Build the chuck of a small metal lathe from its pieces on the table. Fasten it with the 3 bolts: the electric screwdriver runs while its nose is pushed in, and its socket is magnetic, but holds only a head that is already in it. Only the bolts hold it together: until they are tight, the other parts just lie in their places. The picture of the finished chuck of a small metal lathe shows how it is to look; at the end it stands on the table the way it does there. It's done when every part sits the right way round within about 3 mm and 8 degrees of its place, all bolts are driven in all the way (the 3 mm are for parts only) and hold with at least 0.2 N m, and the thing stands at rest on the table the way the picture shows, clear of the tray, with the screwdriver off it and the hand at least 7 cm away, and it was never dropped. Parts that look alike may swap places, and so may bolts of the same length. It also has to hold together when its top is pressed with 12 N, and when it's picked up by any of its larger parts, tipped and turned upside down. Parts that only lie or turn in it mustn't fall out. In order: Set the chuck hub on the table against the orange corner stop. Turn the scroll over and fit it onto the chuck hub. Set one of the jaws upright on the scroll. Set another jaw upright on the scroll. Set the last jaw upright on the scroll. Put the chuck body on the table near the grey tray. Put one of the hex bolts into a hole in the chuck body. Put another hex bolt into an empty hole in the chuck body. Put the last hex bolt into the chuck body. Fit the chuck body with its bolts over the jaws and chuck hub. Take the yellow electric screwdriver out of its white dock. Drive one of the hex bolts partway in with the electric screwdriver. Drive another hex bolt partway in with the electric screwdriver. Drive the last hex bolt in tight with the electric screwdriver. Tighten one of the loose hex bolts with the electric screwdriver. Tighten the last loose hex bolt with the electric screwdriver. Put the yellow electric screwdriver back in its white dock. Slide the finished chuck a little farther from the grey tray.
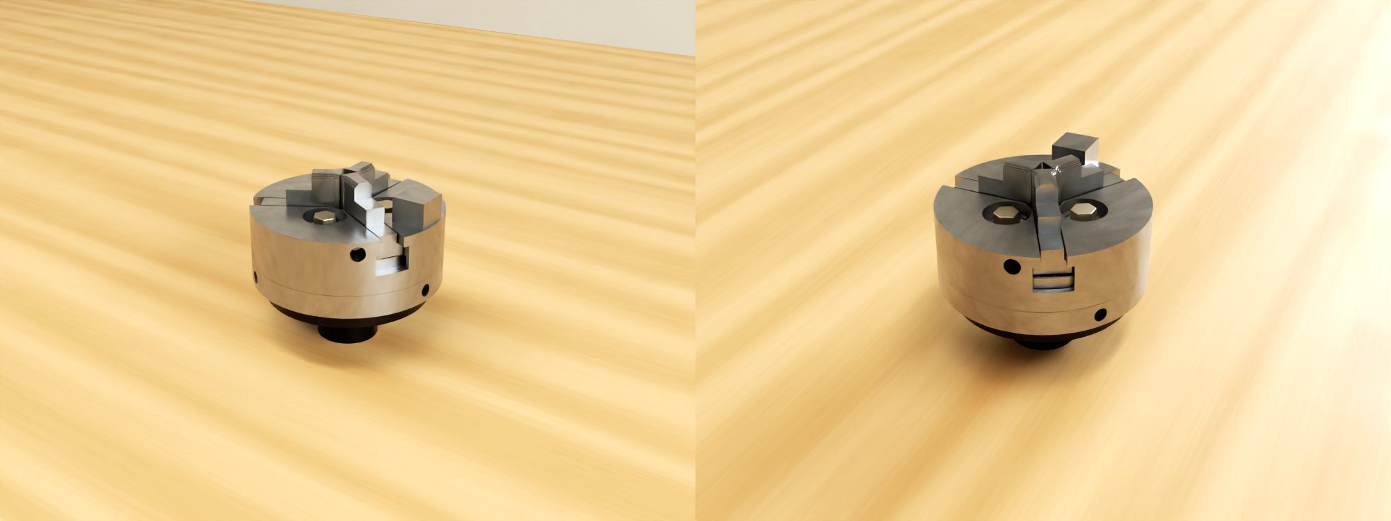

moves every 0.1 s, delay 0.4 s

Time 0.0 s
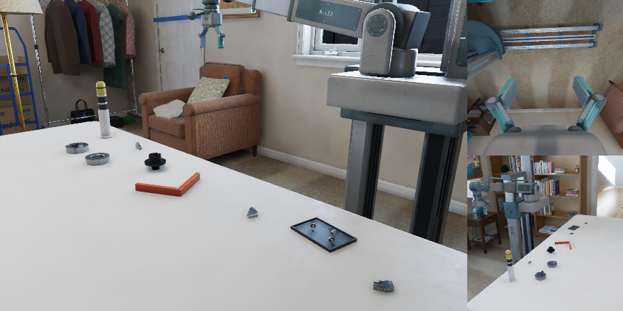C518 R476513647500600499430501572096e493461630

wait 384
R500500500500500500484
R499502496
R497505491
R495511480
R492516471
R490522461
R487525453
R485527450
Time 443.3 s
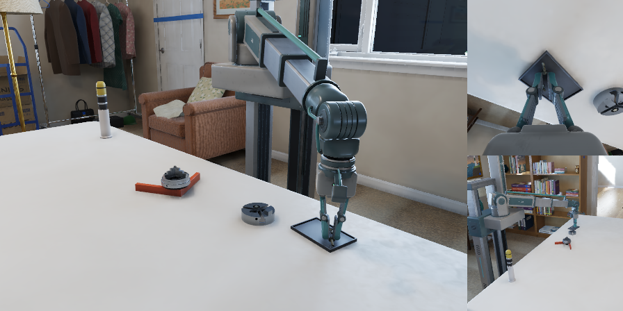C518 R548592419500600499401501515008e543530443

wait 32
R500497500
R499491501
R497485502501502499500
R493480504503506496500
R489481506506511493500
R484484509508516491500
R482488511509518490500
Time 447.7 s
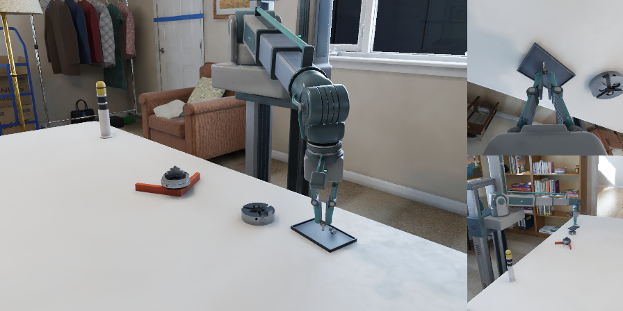C518 R542584422512599507406509534007e531523442

R481493510510518489500
R480494510510518489500
R480494511511518488500
R480494512511517488500
R480495512511517488500
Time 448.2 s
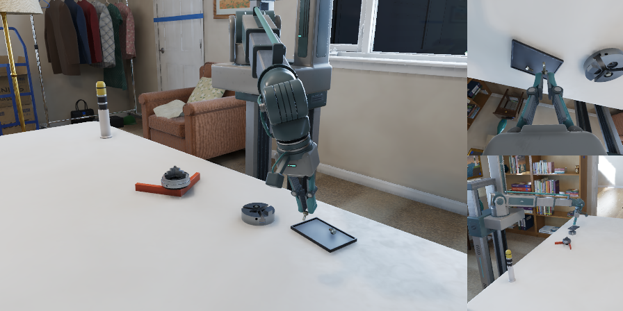C518 R534581426530594515421516559007e515523442

R480496512511517488500
R480496511511517488500
R479496511511516487500
R479496510511516487500
R479498511512515487500
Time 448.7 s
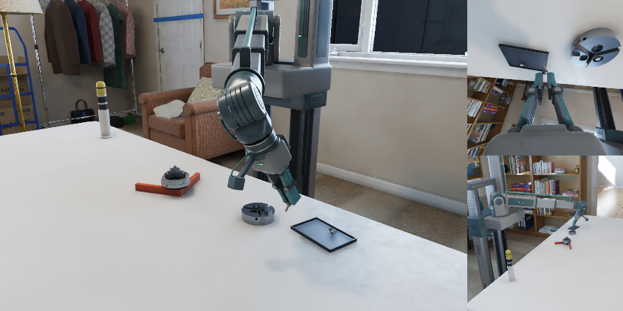C518 R526578431550585519441517579007e498526445

R478499511512515487500
R478500512512515486500
R479500511511515487500
R481501511510513487500
R485503508508510490500
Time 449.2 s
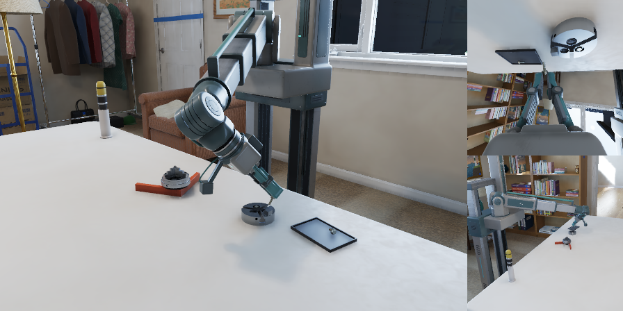C518 R517577435568571518464511593007e481532449

R490507505505507493500
R495509503503504496500
R498507502
hold
hold
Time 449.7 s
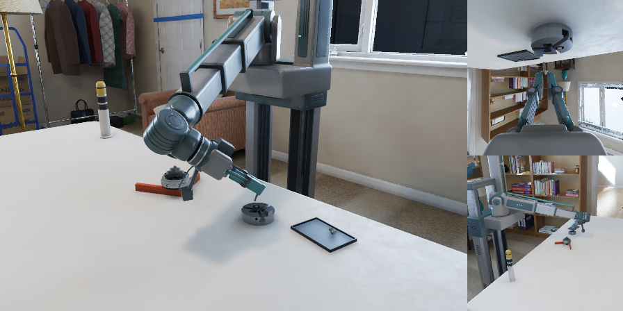C518 R509577439583555512484502599007e468540456

R500500500
hold
hold
hold
hold
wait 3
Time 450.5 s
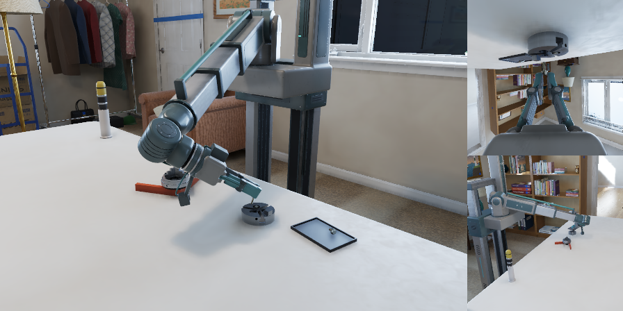C518 R508579440584553511486500599007e467542456

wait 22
R501503500
R501508500
R502512500
R502515500
R502512500
hold
hold
hold
hold
